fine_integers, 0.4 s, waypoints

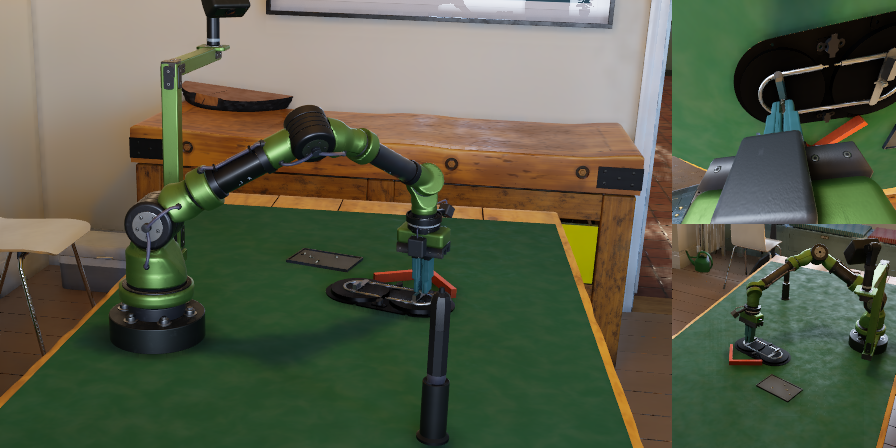R 465 249 800, 3 9 -100, -95 32 0, 6. Camera 495 -1532 1449, -11 95 -29, 99 12 3
46507,24940,79970,-17927,24841,795,600

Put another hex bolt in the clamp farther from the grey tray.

46426,24995,79415,-17848,24897,788,1
